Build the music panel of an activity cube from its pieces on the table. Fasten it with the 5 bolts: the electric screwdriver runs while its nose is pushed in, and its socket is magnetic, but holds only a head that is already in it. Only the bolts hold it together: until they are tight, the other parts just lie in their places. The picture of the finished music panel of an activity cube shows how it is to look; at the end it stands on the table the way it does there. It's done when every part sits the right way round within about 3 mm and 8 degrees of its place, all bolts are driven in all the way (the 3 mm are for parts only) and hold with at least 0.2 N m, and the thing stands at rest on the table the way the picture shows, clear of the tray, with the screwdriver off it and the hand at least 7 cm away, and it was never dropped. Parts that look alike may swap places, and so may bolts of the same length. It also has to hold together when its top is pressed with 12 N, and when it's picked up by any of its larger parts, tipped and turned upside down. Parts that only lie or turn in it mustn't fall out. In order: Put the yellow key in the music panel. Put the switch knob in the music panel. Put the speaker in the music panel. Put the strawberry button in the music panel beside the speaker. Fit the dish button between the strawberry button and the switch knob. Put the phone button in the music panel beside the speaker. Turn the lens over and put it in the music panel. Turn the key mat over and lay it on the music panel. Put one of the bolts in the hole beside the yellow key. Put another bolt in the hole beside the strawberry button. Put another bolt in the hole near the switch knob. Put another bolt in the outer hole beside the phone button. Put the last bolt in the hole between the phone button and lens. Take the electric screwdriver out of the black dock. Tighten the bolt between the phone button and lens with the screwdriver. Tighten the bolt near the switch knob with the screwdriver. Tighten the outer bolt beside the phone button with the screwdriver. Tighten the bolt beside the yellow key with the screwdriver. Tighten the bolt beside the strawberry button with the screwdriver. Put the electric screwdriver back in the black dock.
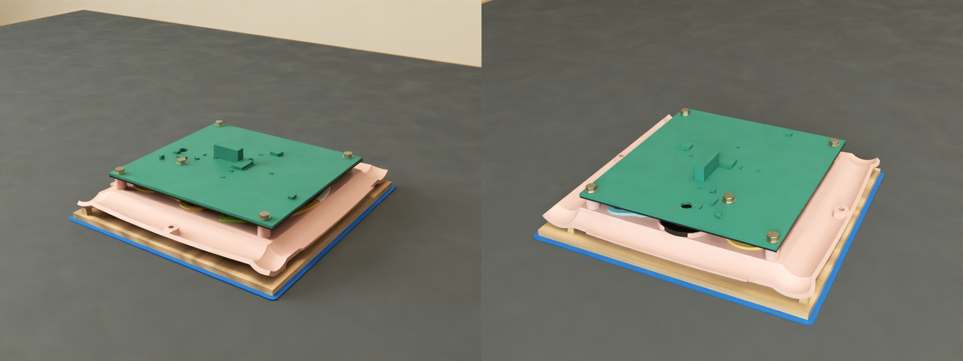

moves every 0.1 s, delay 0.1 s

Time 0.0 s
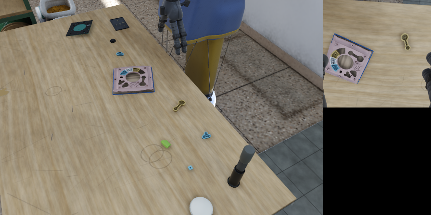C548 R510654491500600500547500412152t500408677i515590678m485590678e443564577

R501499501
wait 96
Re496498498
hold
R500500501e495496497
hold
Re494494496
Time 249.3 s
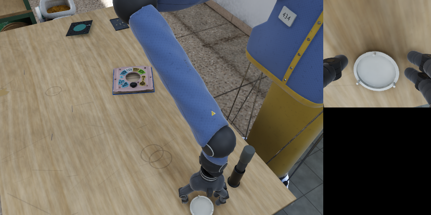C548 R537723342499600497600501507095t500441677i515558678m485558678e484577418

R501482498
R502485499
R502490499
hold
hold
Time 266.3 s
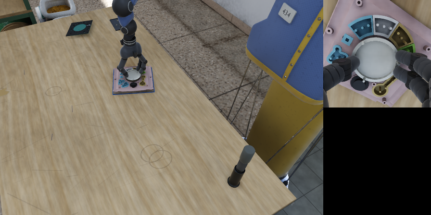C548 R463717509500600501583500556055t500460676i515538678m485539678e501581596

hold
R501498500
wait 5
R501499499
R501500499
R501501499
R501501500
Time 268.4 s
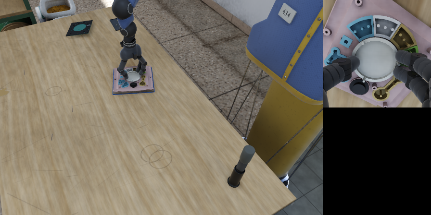C548 R462720509500600501583500556055t500460676i515538678m485539678e500583596

R501499500
hold
hold
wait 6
R501499499
R502499498
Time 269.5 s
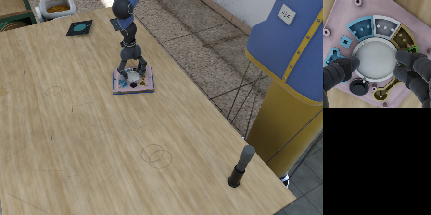C548 R462720509500600501583500556055t500461676i515538678m485539678e500583596

R502499498
hold
R502499499
R502499500
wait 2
R501499501
hold
R500500500
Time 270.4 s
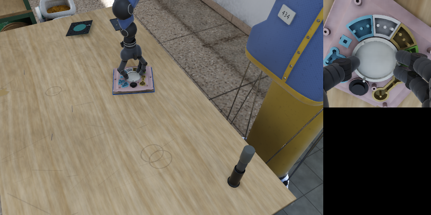C548 R462720509500600501583500556055t500461676i515538678m485539678e500584596

R500500499
R500499499
R500499498
R501499499
hold
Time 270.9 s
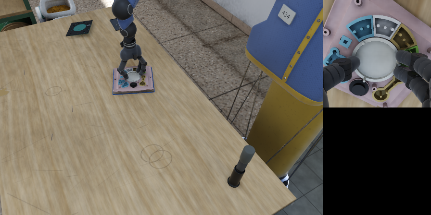C548 R462720509500600501583499556055t500461676i515539678m485539678e500584595

hold
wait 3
Re514537512
hold
R502498500
hold
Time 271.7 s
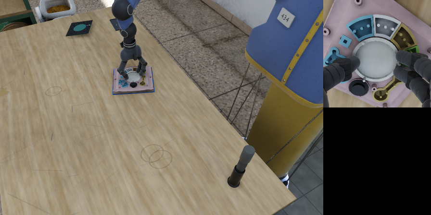C548 R462721508500600502582499557055t500461676i515539677m485539678e502590597

Rt500503499i500497500m500497500
Rt500498500i500502501m500502500
Rt500495500i500504500m500504500
Rt500494501i500505501
Ri500505501m500505501
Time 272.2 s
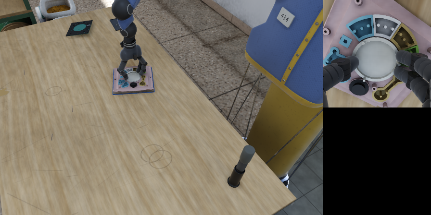C548 R462720508500600501582499557059t500458676i515540677m485540678e503593598

Rt500499500i500505501
Ri500505501m500505501
R502499500i500505501
R502496500i500505501m500505500
R502492500i500505501
R501487500i500501500m500501500
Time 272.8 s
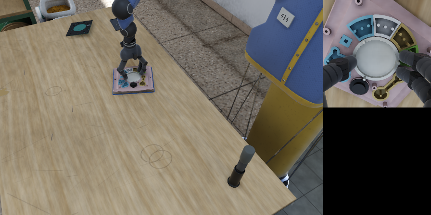C548 R462720508500600501583499556066t500456676i515545679m485545678e503593598

R501485500i500498499m500498500
R501485499
R500488499
R500493499i500499500
hold
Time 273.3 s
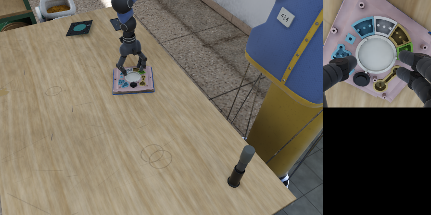C548 R462713509500600500583500556065t500456676i515544678m485544678e505591600

hold
hold
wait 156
B500499500
B500496500
B500492500
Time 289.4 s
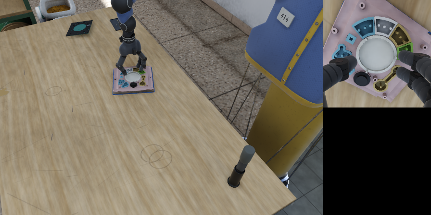C548 R462713509500600501583500556065t500456676i515543678m485544678e505591600

B500489500
B500486500
B500483500
B500480500
B500478500
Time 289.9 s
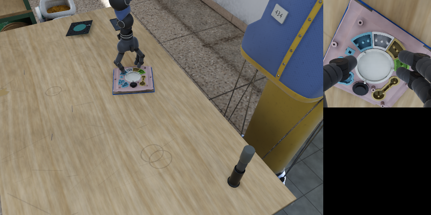C548 R458713516500600501583500556065t500456676i515543678m485544678e501591606

B500474500
B500472500
B500469500
B500467500
B500465500
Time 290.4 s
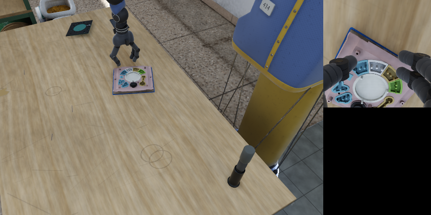C548 R451713529500600501583500556065t500456676i515543678m485544678e494591619

B499463500
B499461500
B500459500
B500458500
B500457500
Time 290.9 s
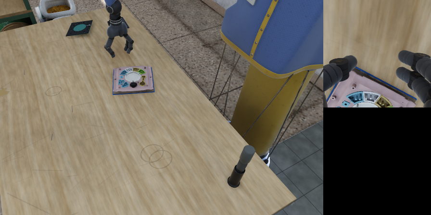C548 R441713548500600501583500556065t500456676i515543678m485544678e485591637

B500456500
B500455500
B500454500
B500454500
B500455500
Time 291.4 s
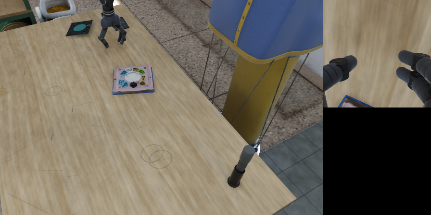C548 R429713570500600501583500556065t500456676i515543678m485544678e473591659

B500455500
B499454500
B499456500
B500456500
B500458499
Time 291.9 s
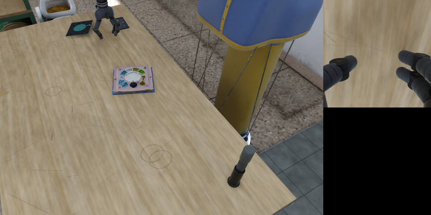C548 R417713592500600500583500556065t500456676i515543678m485544678e461591682

B500459500
B500460500
B500462500
B500464500
B500467500
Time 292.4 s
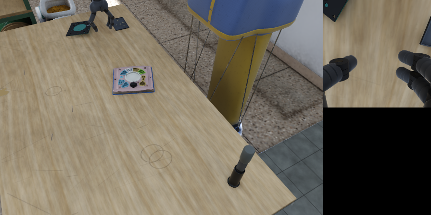C548 R406713612500600500583500556065t500456676i515543678m485544678e450591702

B500469500
B500471500
B500473500
B500476500
B500479500
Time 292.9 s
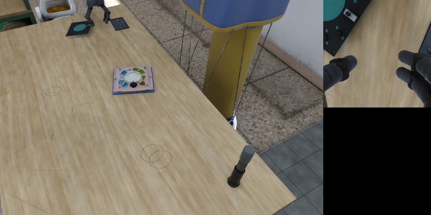C548 R399713627500600500583500556065t500456676i515543678m485544678e442591717

B500482500
B500486500
B500488500
B500491500
B500495500
